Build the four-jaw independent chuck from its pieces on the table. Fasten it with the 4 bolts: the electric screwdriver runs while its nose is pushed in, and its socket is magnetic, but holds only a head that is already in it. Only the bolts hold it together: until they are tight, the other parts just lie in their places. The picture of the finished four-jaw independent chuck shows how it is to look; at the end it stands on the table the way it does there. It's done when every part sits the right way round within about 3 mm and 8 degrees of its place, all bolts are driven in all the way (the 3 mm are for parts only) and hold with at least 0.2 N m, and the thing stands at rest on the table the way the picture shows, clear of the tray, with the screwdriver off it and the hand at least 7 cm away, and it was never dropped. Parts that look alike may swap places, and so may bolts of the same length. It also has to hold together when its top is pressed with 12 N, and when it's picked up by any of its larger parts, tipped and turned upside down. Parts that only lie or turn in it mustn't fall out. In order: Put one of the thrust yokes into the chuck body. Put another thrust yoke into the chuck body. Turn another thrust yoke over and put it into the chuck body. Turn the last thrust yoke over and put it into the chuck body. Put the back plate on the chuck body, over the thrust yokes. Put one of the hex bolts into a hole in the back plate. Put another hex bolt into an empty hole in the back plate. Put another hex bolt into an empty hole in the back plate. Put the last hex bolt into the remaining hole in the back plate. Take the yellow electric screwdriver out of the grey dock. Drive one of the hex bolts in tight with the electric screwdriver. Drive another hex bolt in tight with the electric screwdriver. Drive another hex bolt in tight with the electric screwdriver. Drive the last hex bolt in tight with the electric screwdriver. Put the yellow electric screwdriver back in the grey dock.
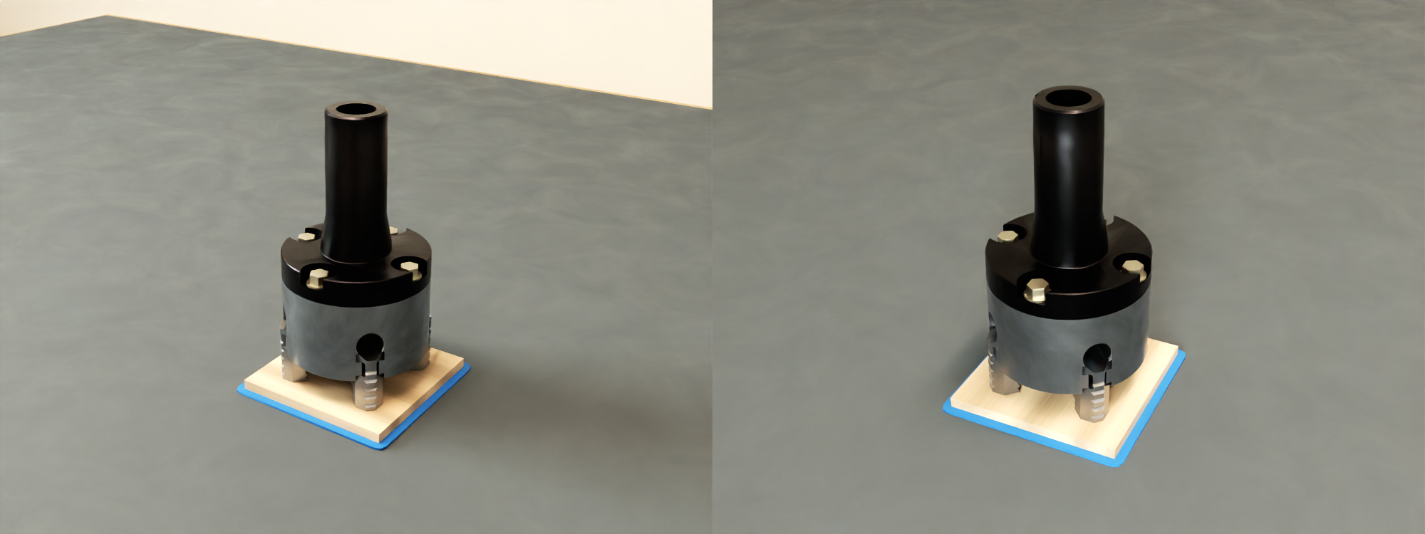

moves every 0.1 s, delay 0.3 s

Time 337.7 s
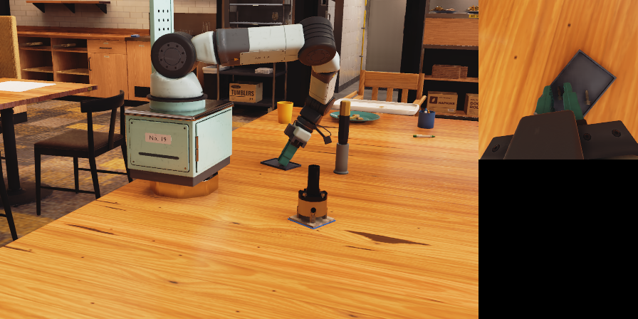C516 R534623676450587497494500600020e549522615

hold
hold
hold
hold
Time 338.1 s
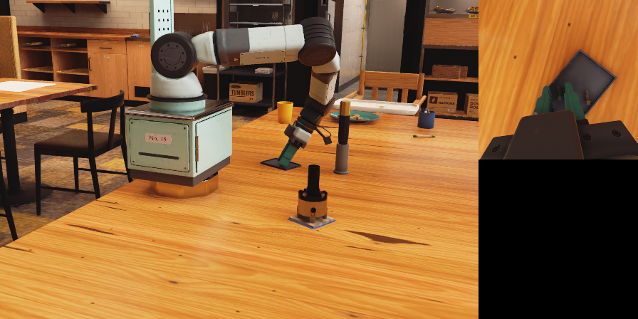C516 R534623676450587497494500600019e549522615

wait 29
R500499500
R500496500
R500491502500501499500
R500484505500503498500
R501477510500506496500
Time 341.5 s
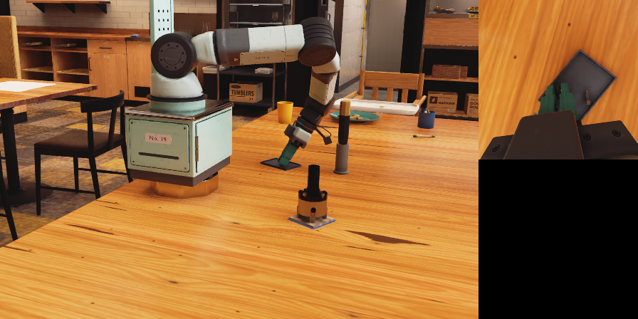C516 R534623676450587497494500600011e549521615

R503471516500510494500
R504467521500512492500
R505465522499513491500
R507465521498515490500
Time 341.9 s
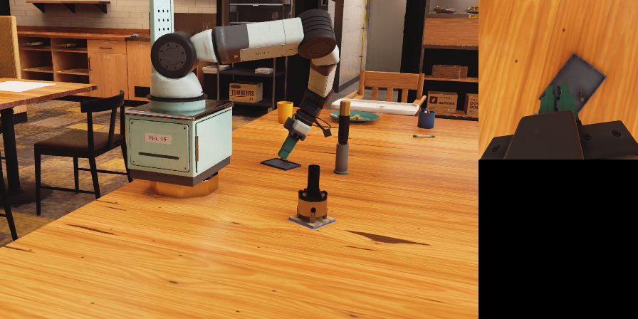C516 R534614679455589500501500600011e548512615

R508468518498516490500
R509472513498516491500
R511475507498516493500e486472504
R512477503497517493500
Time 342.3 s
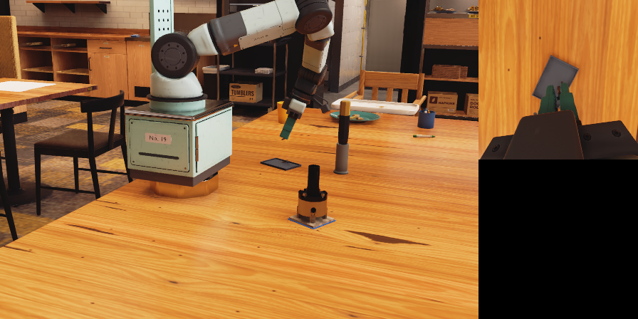C516 R537599688469595507522500597011e542495620

R513479499497516493500
R514481495496516494500
R514485491496517495500
R515487488496517495500
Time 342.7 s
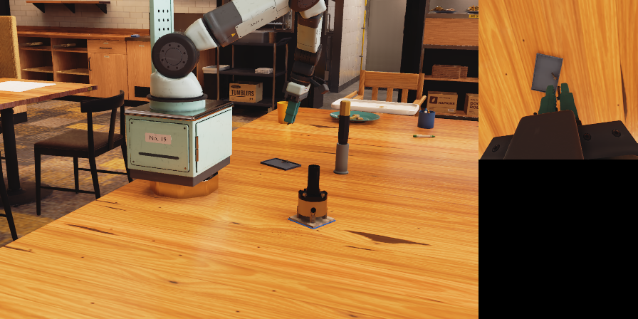C516 R542589691482598509546500589011e535482621

R515488485496517496500
R515489482496517496500
R516491480496517496500
R517493476495517496500
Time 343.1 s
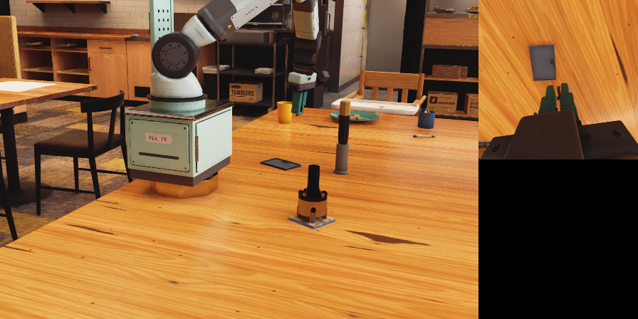C516 R548582687492599507567500574011e529474621

R516495473495517497500
R515498470495518498500e495494492
R514500469495517498500
R514501466494517498500
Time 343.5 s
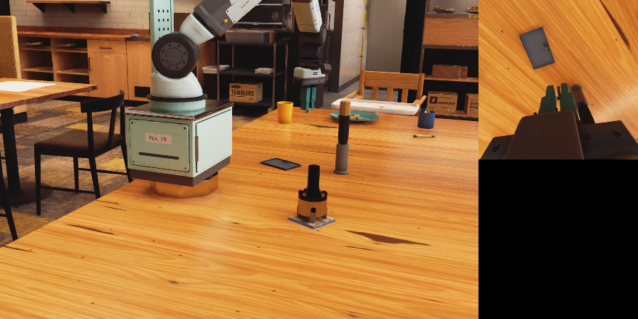C516 R555578677499600502584500554011e525468620

R515500463494518498500
R514501461494517498500
R513503460494517499500
R512505458493517499500
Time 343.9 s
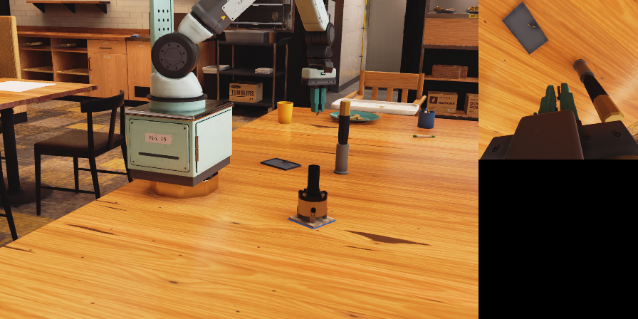C516 R562578663502600494596500530011e523466617

R510506458493517500500
R508506458493517500500
R506507457492517500500
R504508456491516501500
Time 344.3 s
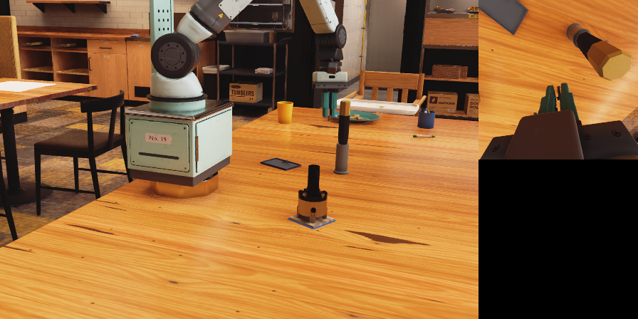C516 R567580645500599484600500504011e523466614

R502509456491515502500
R501509456491515502500
R500510456491515503500
R498511456490515504500
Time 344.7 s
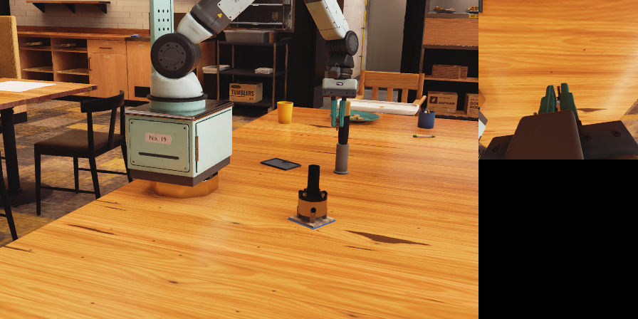C516 R570583626494596473598500479011e525469612

R496511456490515505500
R494512458490514505500
R491513460489513506500
R488513462489512507500
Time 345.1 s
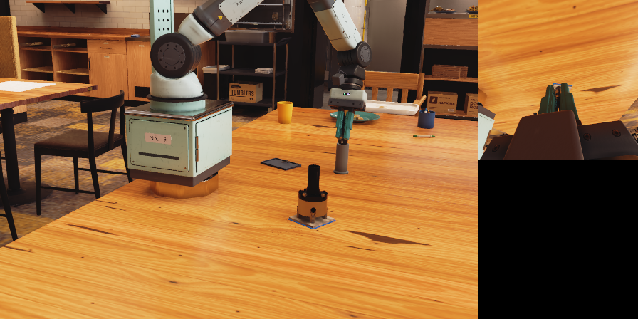C516 R570587607482591463590501457011e530474609

R485514464489512508500
R483514466489511509500e514525491
R482513468489510509500
R482513470491509508500
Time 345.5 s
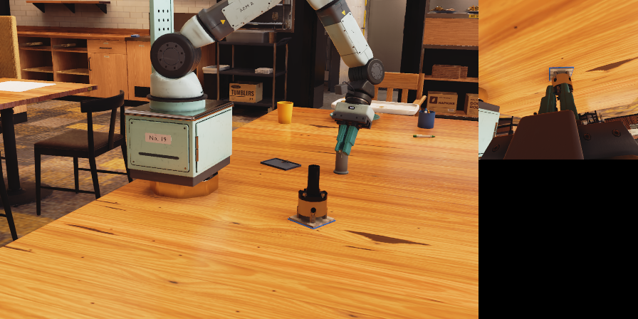C516 R565593589465582454580500439011e536484606

R484513473493507507500
R487512479496505505500
R489510486
R491508491499501501500
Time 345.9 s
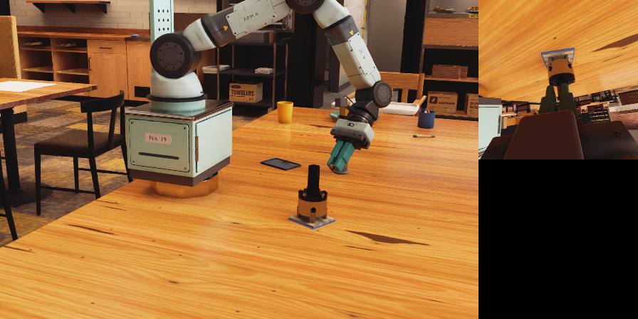C516 R558599576448569450570500428011e541494602

R494505494
R498503497
hold
hold
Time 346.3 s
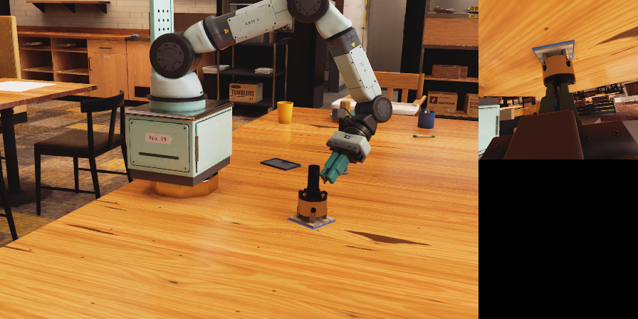C516 R553603570443565450567501426011e542497600

R500500500
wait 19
R499502499
R498504499
R497506498500499500500
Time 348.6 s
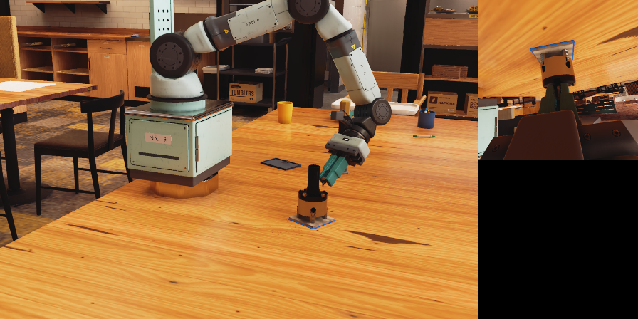C516 R553604569443565450567500426011e542497600

R497506498
R497505498
R498504499
hold
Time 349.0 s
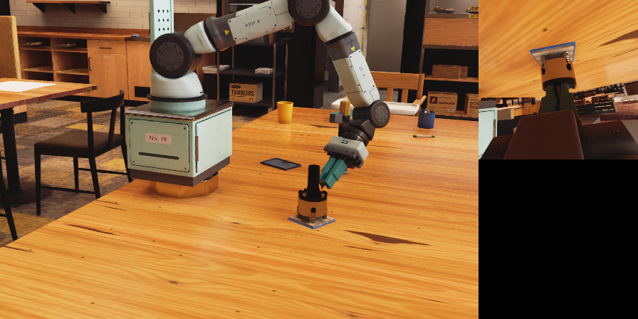C516 R552606568444565449568500426011e542498600

R500502500
R500502500
R501502500
R501502500
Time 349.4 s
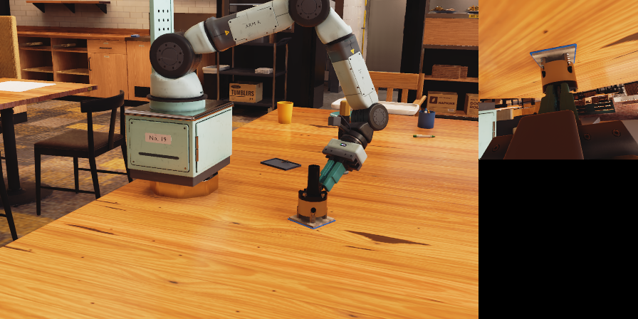C516 R552607568444565449568500426011e543499600

hold
hold
hold
hold
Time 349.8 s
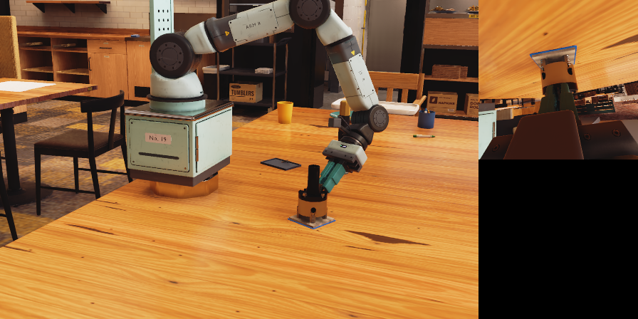C516 R552608568444565449567501426011e543500600

hold
hold
hold
hold
R500500500500499500515
R500500500500499500506
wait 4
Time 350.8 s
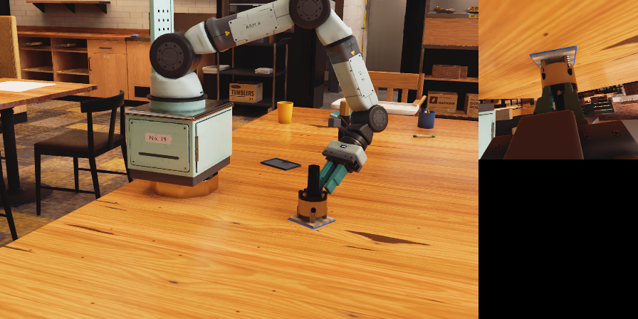C516 R552608568444565449568500427025e543499600

R500499500
hold
R502496502500500500503
R504491504
R506488506500500500505
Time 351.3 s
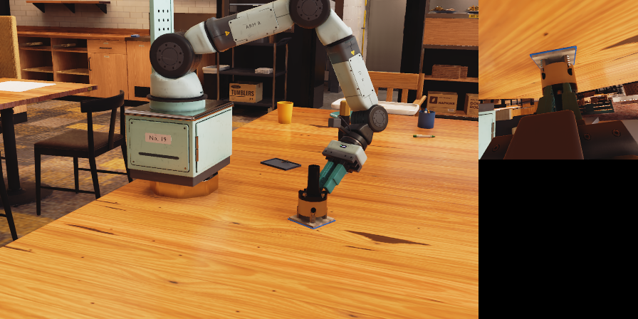C516 R552608568444565449568500427017e543499600

R507486508
R507487508
R505491505
R502496501
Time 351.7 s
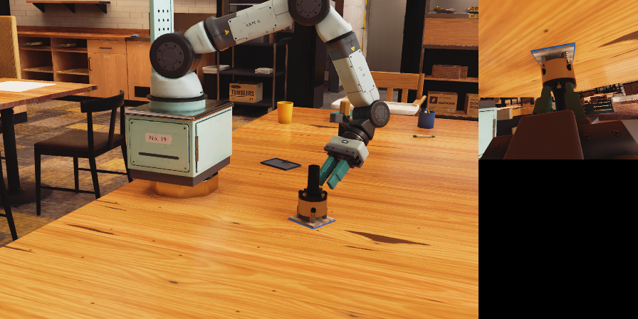C516 R554604570444565449568501427024e542496601

R501498500
R501499500500500500505
hold
hold
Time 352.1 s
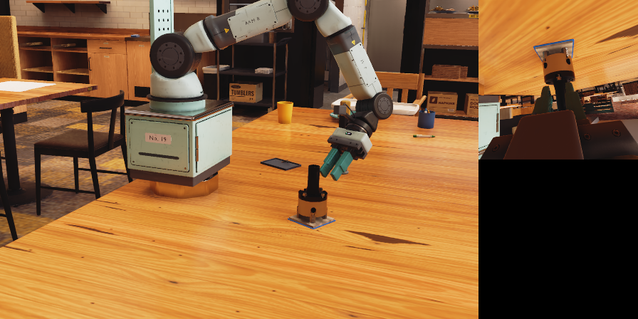C516 R555600572444565449568501427024e542495602

R499501500500500500497
hold
R500500500
hold
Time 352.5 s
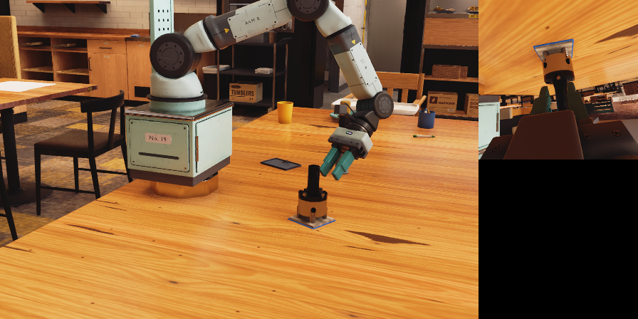C516 R556600572444565449568501427029e542495602

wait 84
R500500501501501499500
R500499506501502499500
R498497515502503498500
R497496528504505495500
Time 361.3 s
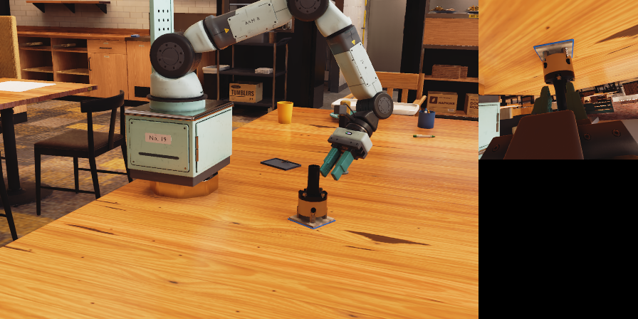C516 R555600572444565449568501427027e541495602

R495495538505507493500
R494495546506509492500
R494497551506510492505
R494500553506511491500
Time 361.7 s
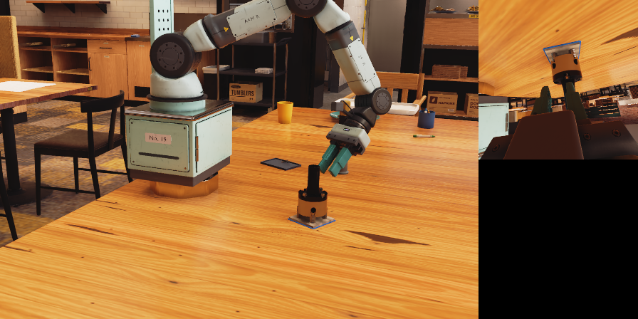C516 R554599581445571455563500423027e539490604

R494501554506511491504
R494501554506511490500
R493503551505510490500
R492505552505510490500
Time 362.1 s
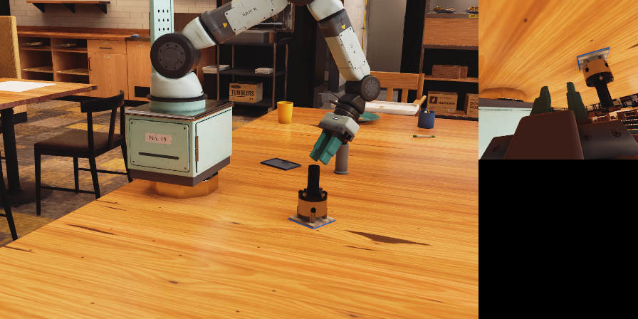C516 R551598603450581470551500414032e536483609

R493506549505510490505
R495507551504510489500
R495508552504510489507
R495510552504511489500
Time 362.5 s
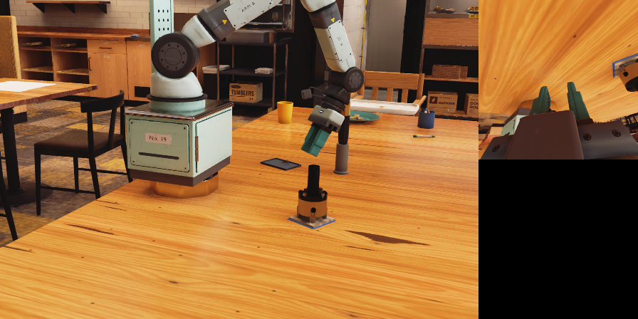C516 R548600626459590483537500407031e533478616

R494511551503510490500
R494512550502510490500
R494514550502510489500
R494514549502510489500
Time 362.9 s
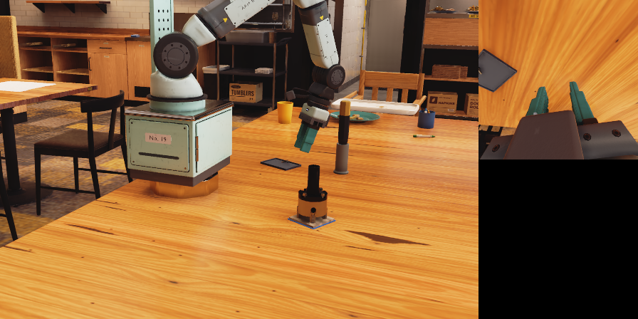C516 R546604649473596494522500402038e530477629

R494516548501509490505
R495518545500509490500
R496519539500508491500
R497517529501505493500
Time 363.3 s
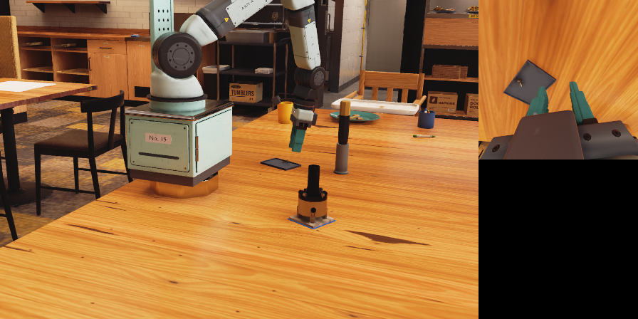C516 R543610671487599499507500400038e526479647

R498514518500503496497
R499509509500502498500
R499506504
hold
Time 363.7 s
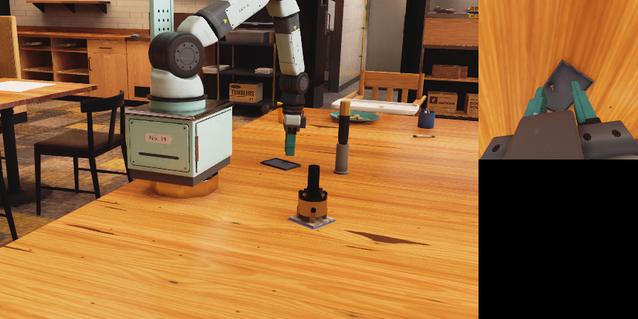C516 R541618686499600500497500400043e520484663

hold
hold
hold
hold
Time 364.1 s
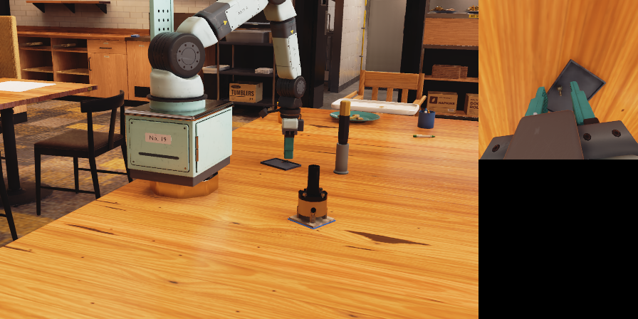C516 R540620687500600500496500400040e520486664

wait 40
R500501500500500500492
R499502500500501500500
R498503500500502500479
R498504499500502500500
R498505499500502500494
R498505500
R499505500
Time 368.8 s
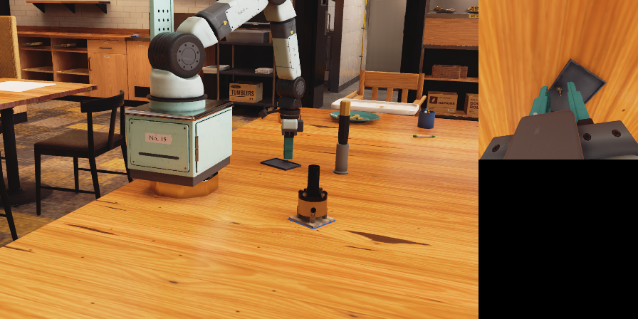C516 R540621687500600500494500400018e520486665

R500505500
R500504500
R500502500
R500501500500501500503
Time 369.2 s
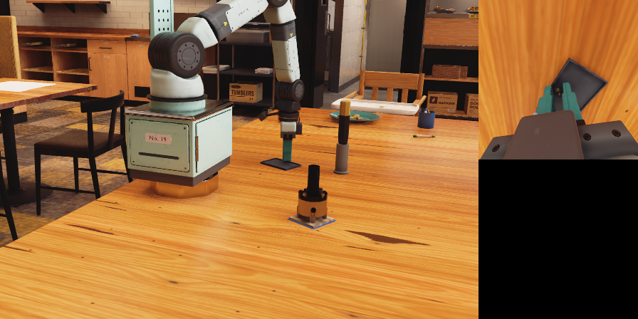C516 R539623687500600500493500400017e520488666

R500502500
hold
R500501500500500500497
R500500500
